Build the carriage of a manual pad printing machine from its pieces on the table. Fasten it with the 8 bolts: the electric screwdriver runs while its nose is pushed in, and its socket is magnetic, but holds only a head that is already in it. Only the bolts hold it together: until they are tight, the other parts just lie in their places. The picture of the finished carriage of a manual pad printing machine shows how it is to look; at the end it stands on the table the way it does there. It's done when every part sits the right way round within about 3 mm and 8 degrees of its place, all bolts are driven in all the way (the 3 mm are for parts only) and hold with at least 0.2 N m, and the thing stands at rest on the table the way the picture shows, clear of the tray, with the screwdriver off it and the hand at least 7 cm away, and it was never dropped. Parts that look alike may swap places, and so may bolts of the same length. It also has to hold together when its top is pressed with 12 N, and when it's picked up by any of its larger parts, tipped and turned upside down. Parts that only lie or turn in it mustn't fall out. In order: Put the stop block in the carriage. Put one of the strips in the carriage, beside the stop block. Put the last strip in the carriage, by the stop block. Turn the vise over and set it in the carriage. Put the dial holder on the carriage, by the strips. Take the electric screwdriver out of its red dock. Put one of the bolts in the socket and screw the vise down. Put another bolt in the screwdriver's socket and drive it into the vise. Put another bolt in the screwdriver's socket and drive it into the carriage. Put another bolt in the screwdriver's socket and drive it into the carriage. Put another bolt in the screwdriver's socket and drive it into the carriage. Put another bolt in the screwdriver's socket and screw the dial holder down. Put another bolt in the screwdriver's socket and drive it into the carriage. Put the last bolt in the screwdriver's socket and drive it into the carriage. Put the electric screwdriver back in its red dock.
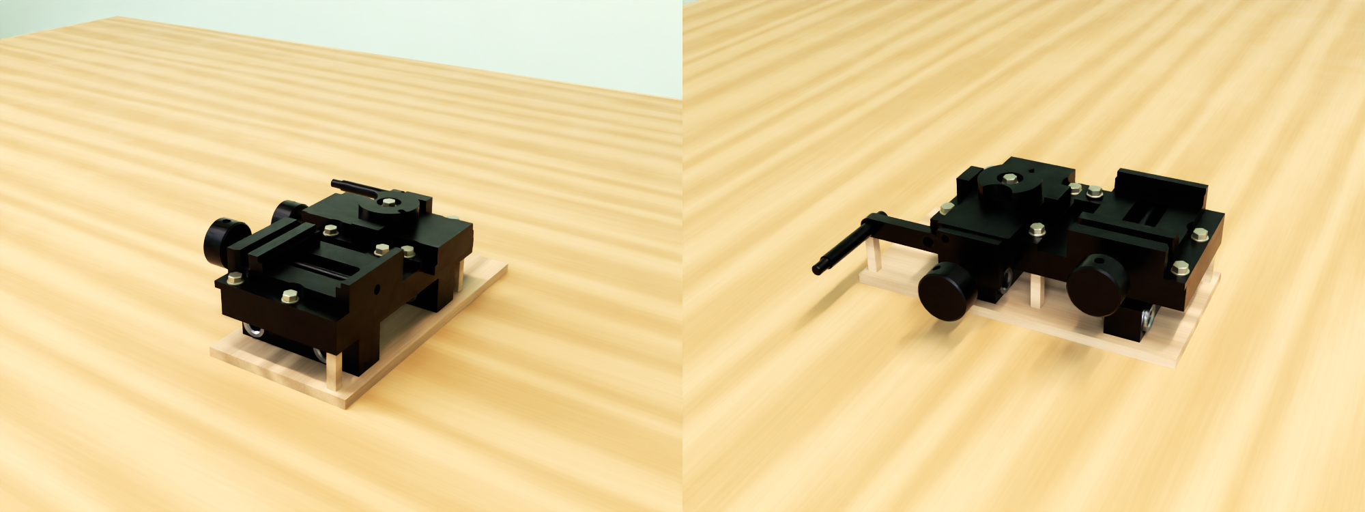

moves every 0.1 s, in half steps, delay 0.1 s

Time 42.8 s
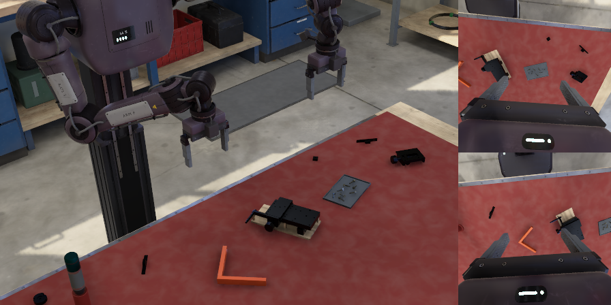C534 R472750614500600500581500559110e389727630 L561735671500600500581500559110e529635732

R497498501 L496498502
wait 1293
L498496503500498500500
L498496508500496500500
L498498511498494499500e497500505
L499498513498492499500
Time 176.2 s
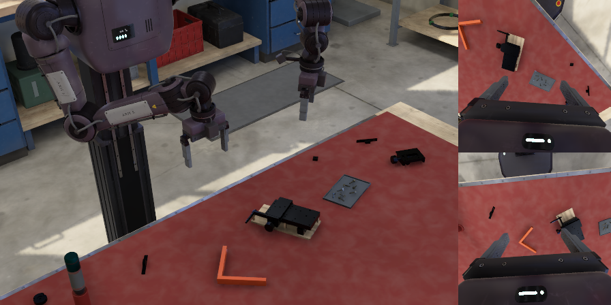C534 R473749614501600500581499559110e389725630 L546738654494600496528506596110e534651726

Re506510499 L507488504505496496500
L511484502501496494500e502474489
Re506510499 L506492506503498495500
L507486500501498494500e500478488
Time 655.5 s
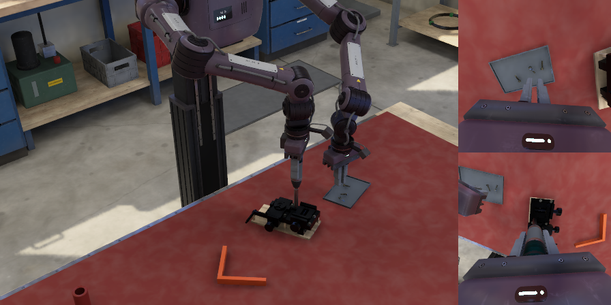C534 R536774623500600499467499405034e468675618 L572806653500600500417500444010e583704718

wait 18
L500490500500494500500
L500476500500486500500
L500474500500468500500
L500482500501442498500
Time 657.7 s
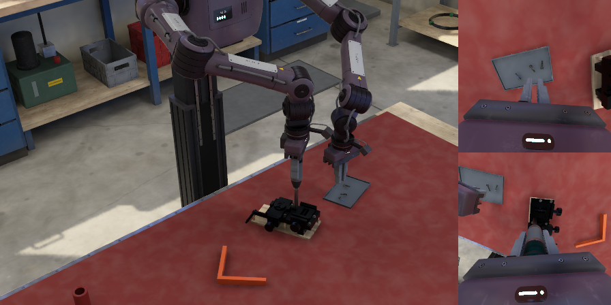C534 R536774623500600499467499405034e468675618 L572802652500600500425500434010e584703719

L499494497501428498500
L498504496500424500500
L499514497500440500500
L497526501500468500500
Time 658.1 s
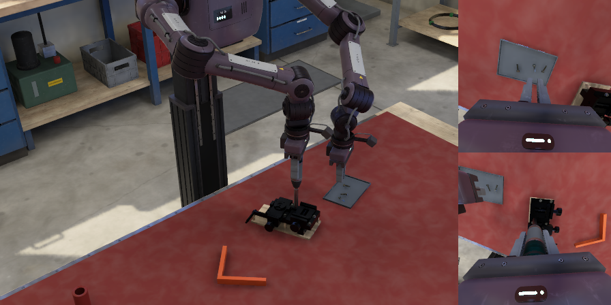C534 R536774623500600499467499405034e468675618 L572803652500600500468500405010e582707720

L497522501500490500500
L499512502
hold
hold
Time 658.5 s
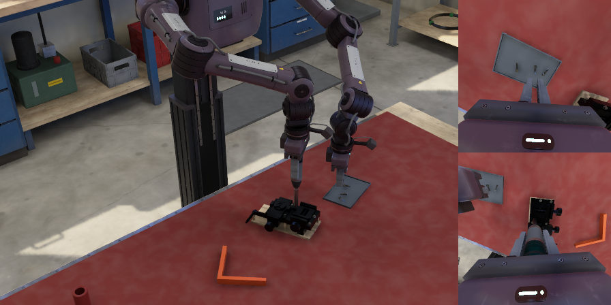C534 R536774623500600499467499405034e468675618 L572806652500600500473500404010e580708720

hold
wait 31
R498510503 L503512499500498500500
R496500502 L511530497500494500500
R496484502 L511538497
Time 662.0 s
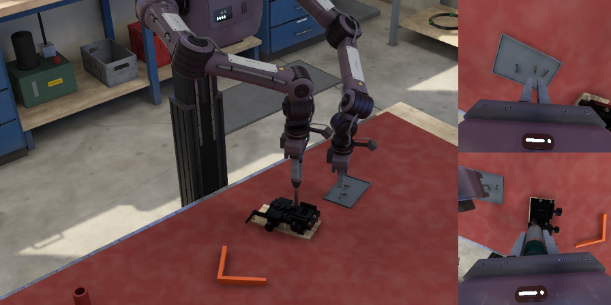C534 R536773623500600499468500405034e468674618 L573810651500600500475500403010e579709718

R495470504 L504534500498496499500
R496458502 L500526504
R496452502 L499516506
R498466503 L498508503
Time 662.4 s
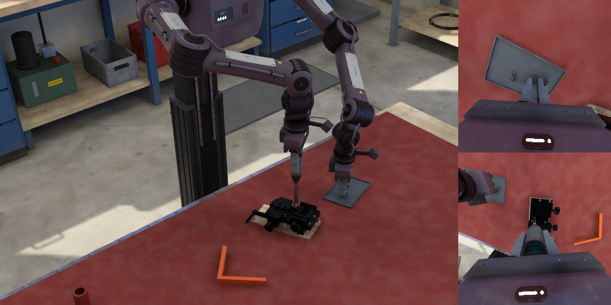C534 R535766623501600500467500405034e466671616 L574816651500600500476500403010e576711717

R498486503 L499502502500500500500
hold
L499498502500500500491
hold
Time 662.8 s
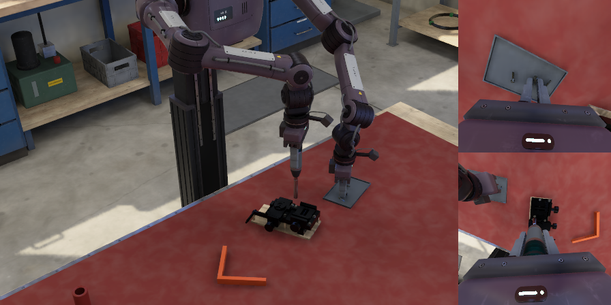C534 R535764623501600500467500405034e466670616 L574816651500600500476500403010e576711717

hold
hold
hold
hold
hold
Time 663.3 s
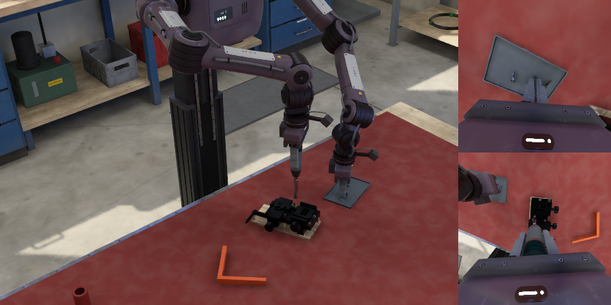C534 R535764623501600500468500405034e466670616 L574816651500600500476500403003e576711717

hold
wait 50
L497478501497502501500
L497450501495506501500
L497426501491512504500
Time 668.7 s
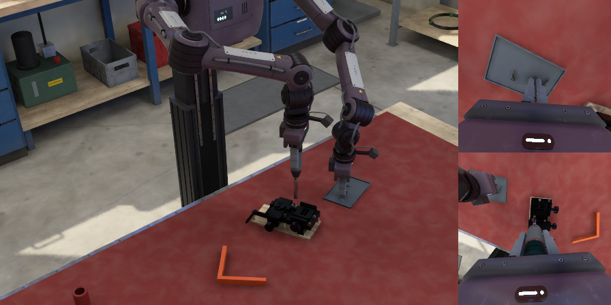C534 R535764623501600500468500405034e466670616 L574811651500600498474498403003e579709720

L496416502485520505500
L495410501478526505500
L490408501474530505500
R497496501 L488410500470534503500
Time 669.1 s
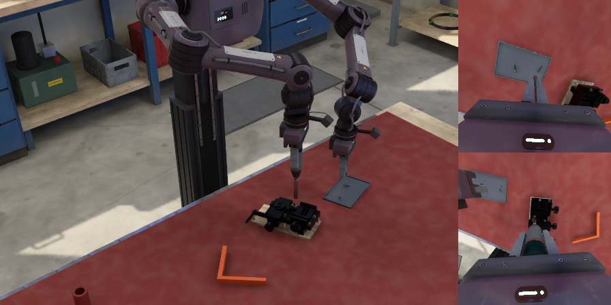C534 R535764623501600500468500405034e466670616 L573792651495598483457482411003e590703733

L485414498468536502500
L486414496467534501500
L486414496465534500500
L489414495463536496500
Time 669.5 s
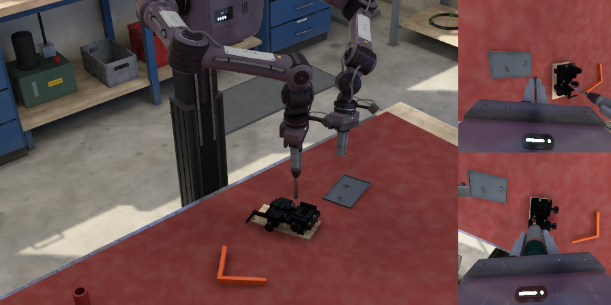C534 R535764623501600500468500405034e466670616 L570773650487591461436463433003e597697749

L490416496462536493500
L484418500460534492500
L473422502460532489500
L457440509459532487500
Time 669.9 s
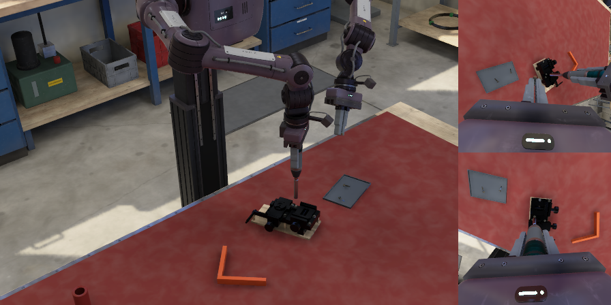C534 R535764623501600500468500405034e466670616 L567755650480578440419452465003e599690764

L438468516459530487500
L436506517457526486500
L448540515457524483500
L465562511458522481500
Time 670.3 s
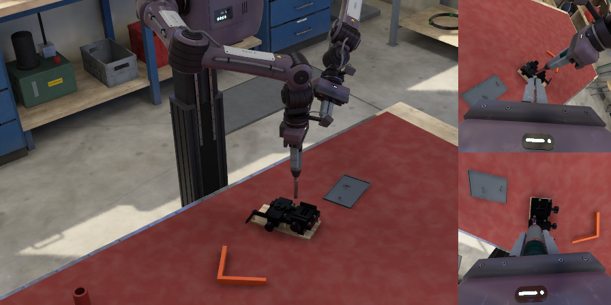C534 R535764623501600500467500405034e466670616 L555755653474558423410457498003e596690775

L480570506458520481500e484542500
R505490515 L485574505459518479500
R515478540e527476509 L487578506460514478500
R526466565e545452518 L486580508461510479500
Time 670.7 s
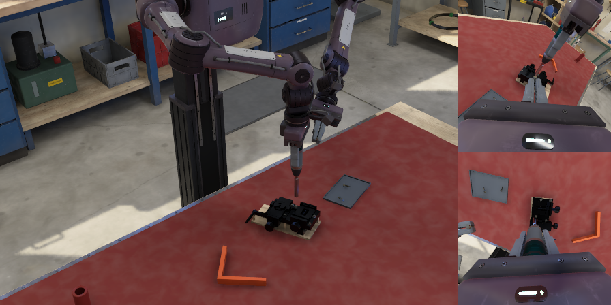C534 R536763626501600500467500405034e466670616 L552769654470540413406472520003e593697775

R530462582e554442526 L488578509463510480500e462570470
R529464586e556454532 L488578504468508480500
R527466582501498503500e548472532 L488578497473504483500
R524472564e543472529 L489556484481502489500e452554456
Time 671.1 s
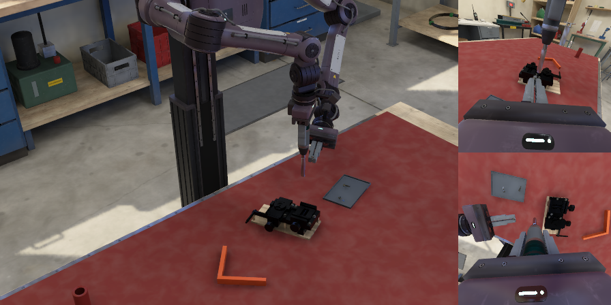C534 R544755645500600499468499405034e479658623 L550789655468518407405496532003e583717767

R513492541 L485534474491502495500
R504504521 L489514477498500496500
Re507500504 L493506489
hold
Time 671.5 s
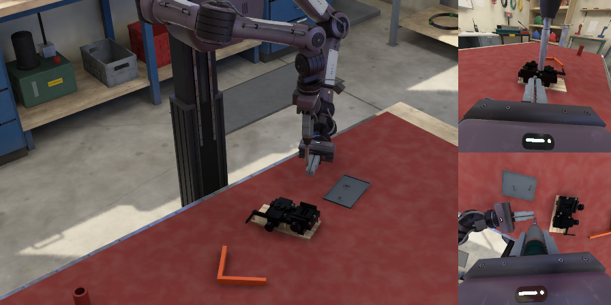C534 R546755651500600500468500405034e483656626 L548794650468515406405500532003e577721761

hold
hold
hold
hold
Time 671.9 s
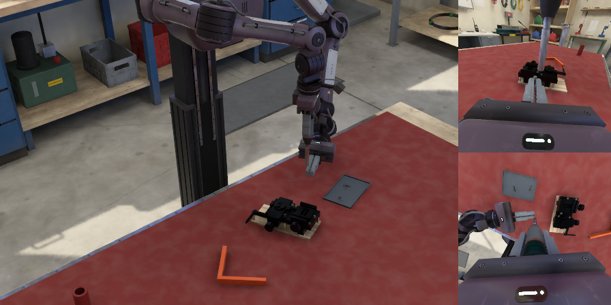C534 R547755651500600500468500405034e484656626 L548794651468515406405500532003e577721761

hold
hold
hold
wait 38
R502500501500494500500
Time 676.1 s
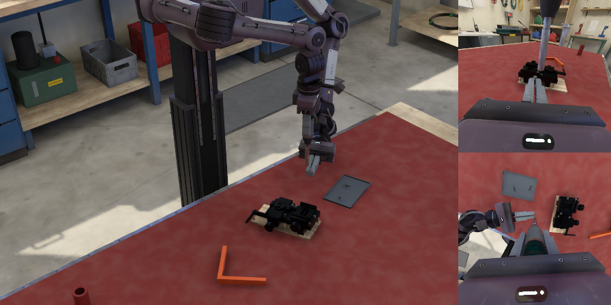C534 R546755651500600500468500405034e483656626 L548794651468515406405500532003e577721761

R508504502500486500500
R510506504501480498500
R508506502501478498500
R504506500498480499500 L497496501
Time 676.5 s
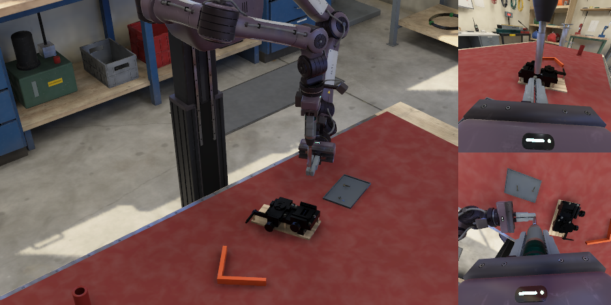C534 R549757651500600500479500402034e485656627 L548794651468515406405500532003e577721761

R500506500498486499500
L497498501
R497500501500498500500
hold
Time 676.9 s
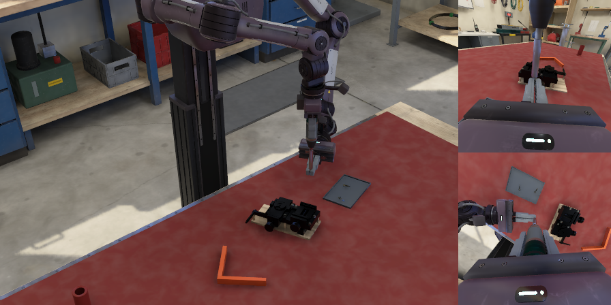C534 R549758651500600500488500401034e486657628 L548794651468515406405500532003e577720761

hold
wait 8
R496494500
hold
R495498501
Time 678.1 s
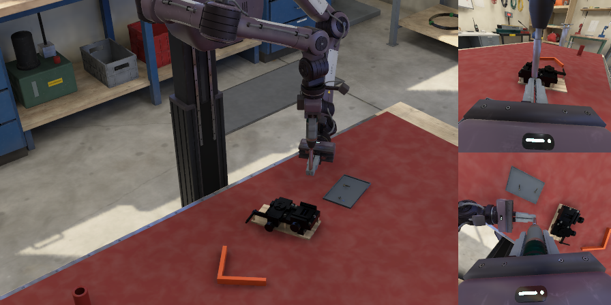C534 R549758651500600500488500401034e486657628 L548794651468515406405500532003e577720761

R495502501
R496502500
R496502500500496500500
R497502498500488500500
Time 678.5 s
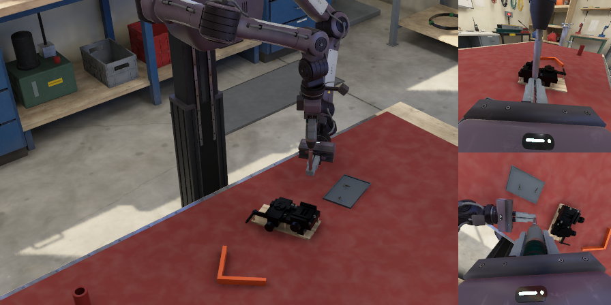C534 R549759651500600500489500401034e486657628 L548794651468516407405500532003e577720761

hold
R499500502498514499500
R498498503498522499500
R498496503501496498500
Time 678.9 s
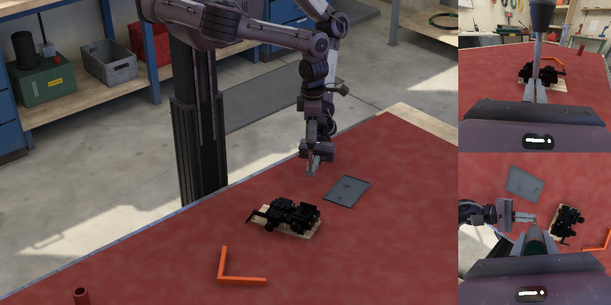C534 R549759651499600499485499401034e487658628 L548794651468515406405500532003e577720761

R496498502501482498500
R496498502501506498500
R496498502500518500500
R497498501500494500500
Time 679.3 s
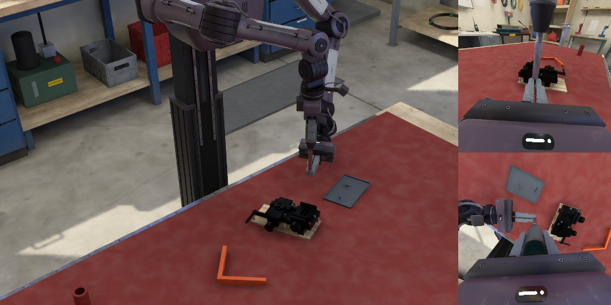C534 R549759651500600500484500401034e486658628 L548794651468515406405500532003e577720761

R497498501501480498500
R497496501501506498500
R499496502500524500500
R499498502500506500500
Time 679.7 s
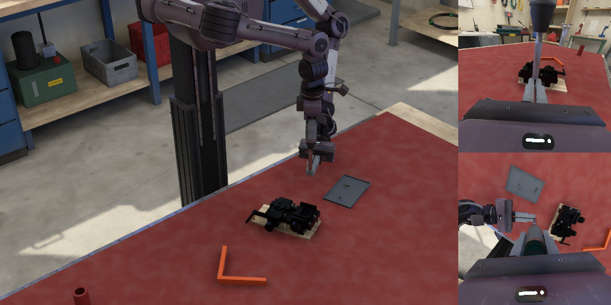C534 R549759651499600500483499401034e486658628 L548794651468515406405500532003e577720761

R499498502501490498500
R497498501501492498500
R497498501501496498500
hold
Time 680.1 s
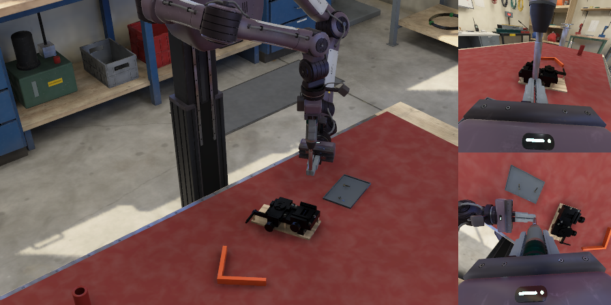C534 R549759651499600500488500401034e487658628 L548794651468515406405500532003e577720761

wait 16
L496498500500500500515
L496498500500500500513
hold
L497498501
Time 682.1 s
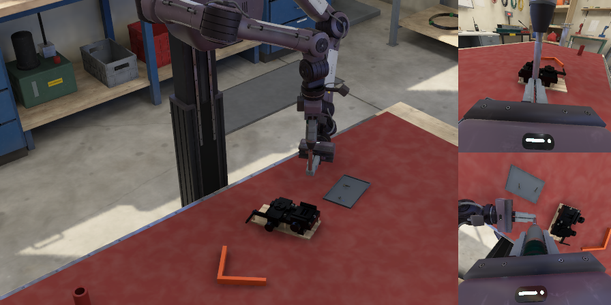C534 R549759651499600500489500401034e487658628 L548794651468515406405500532003e577721761

hold
hold
hold
hold
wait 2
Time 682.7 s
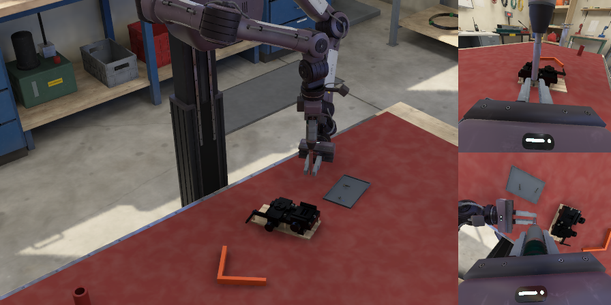C534 R549760651500600500489500401034e486658628 L548794651468515406405500532016e577721761

hold
hold
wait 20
R491494495 L501498505501500503494
R480490479500502500500 L511496523505498508500
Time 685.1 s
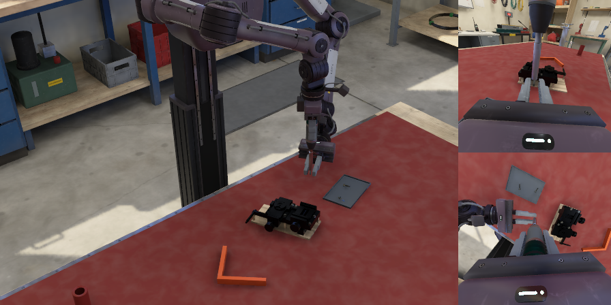C534 R549760651500600500489500401034e486658628 L548794651468515406405499532016e577720762

R466488460500506500500 L521496531515496518500
R449490445500512500500 L524502515533490541500
R436496435500516500500e440490463 L522508495549482562500
R432500430500518500500 L517508487554476568500
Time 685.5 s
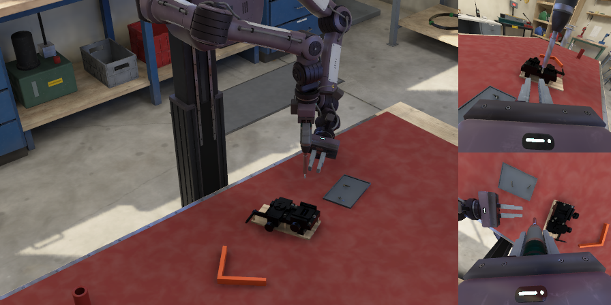C534 R543758643500600500484500401034e479656623 L552794655469522408406479527010e580717766

R436502433500518500500 L515508488555472567500
R440506437500516500500 L516506489554466566500
R449512450500512500500 L517506492552460565500
R467520470 L514506492553456563500
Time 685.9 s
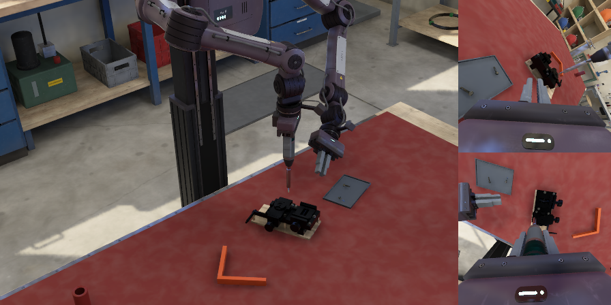C534 R529759628500600500471500404034e464655616 L557796652471543415429430488010e583714767

R482522487 L512506491552454560500
R493512496498502499500 L511504490550450556500
L514504492551444555500
R499496502500500500500 L513504494550440552500
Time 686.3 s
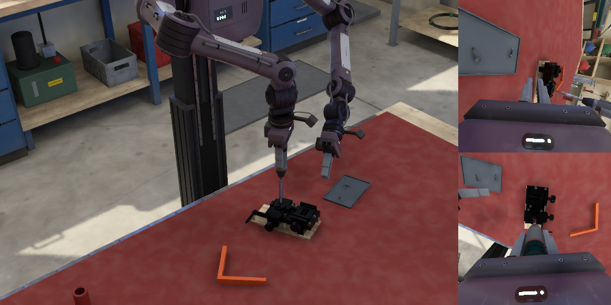C534 R525764623501600500468500405034e460658614 L560798649476565428486424436010e583715764

L511504493548436548500
L513504494546432544500e493520461
Re505496503 L513504494546430540500
L513502494545428537500
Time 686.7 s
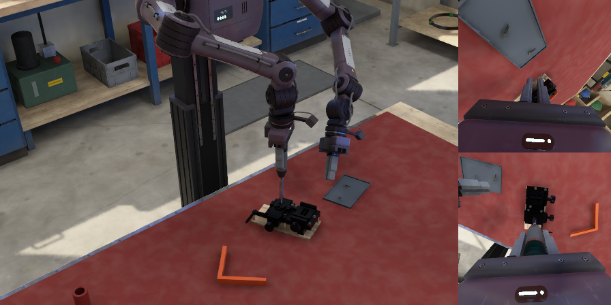C534 R525764623500600500468500405034e460657614 L564799648481581444546457422010e581719757

L513502494543424533500
L516502493542422528500
R496498502 L513502494539420524500
L511502493537418520500
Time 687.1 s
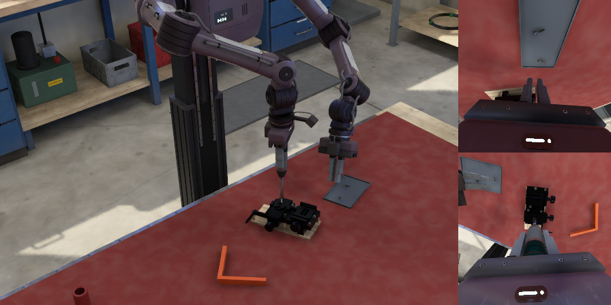C534 R525764623500600500468500405034e461657614 L567800646488592463590495456010e575724745

L512502491537416516500
L514502492536414510500
L515502491532416505500
L517504492531416500500
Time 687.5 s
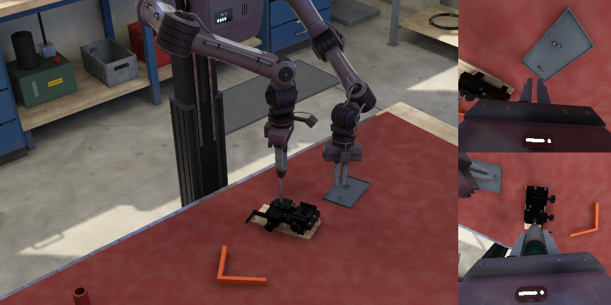C534 R525764623500600500468500405034e460657614 L571801644494599484598509520010e567726730

L516508493527426498500
L512518496516452496500
L510524499508474498500
L505514503503490499500
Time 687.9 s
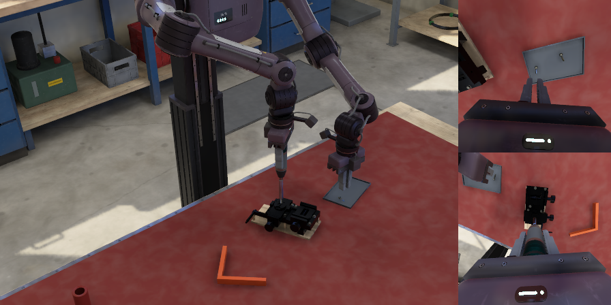C534 R525764623500600500468500405034e460657614 L574804642499600499579501561010e563724721

L501502503
hold
hold
hold
